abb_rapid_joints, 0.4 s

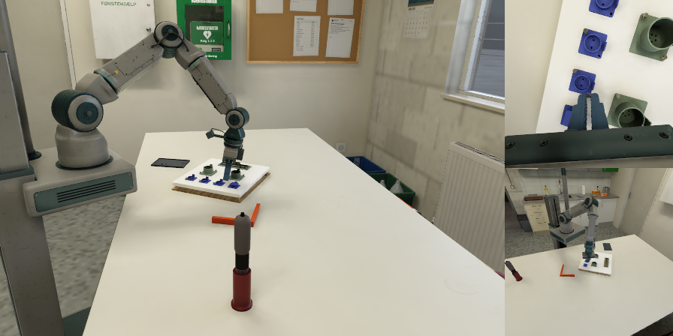R joints -10 55 -38 105 -132 -50 -14, 508 -129 60, -14 12 -98, 67 75 0, 6. Torso joints 546. Base. Camera -253 -1186 569, 60 72 -34, 77 -64 2
MoveAbsJ [-10.3,54.6,-38.2,104.8,-132.3,-50.1,-13.9], vmax, fine, tool0;
g_MoveTo 6.1;
Set_torso [546.4];
Set_base [0.0,0.0,0.0];

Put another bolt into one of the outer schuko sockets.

MoveAbsJ [-10.4,54.5,-37.7,106.0,-131.1,-47.6,-14.9], vmax, fine, tool0;
g_MoveTo 0.1;
